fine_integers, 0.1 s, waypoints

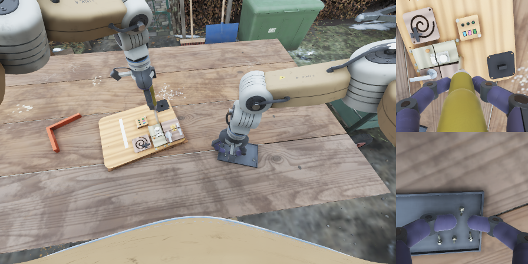R 367 -107 16, 2 7 -100, 26 96 7, 12, tips 0 -15 130, 0 14 130. L 503 164 147, -1 2 -100, 97 23 0, 22, tips 0 19 146, 0 -19 147. Base. Head 0 57. Camera 93 0 586, 54 0 -84, 0 -100 0
36687,-10668,1562,4191,31025,1048,1190,0,-1455,13004,0,1395,13047,50346,16393,14709,-19349,-24542,-125,2216,0,1928,14559,0,-1948,14651,0,0,0,-12,9943

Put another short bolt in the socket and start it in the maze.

36570,-10432,1036,3875,31088,1051,1258,0,-1465,13017,0,1407,13040,50353,16366,14589,-19294,-24490,-336,715,0,-1077,12961,0,2452,11853,3,-61,-4,-116,9930
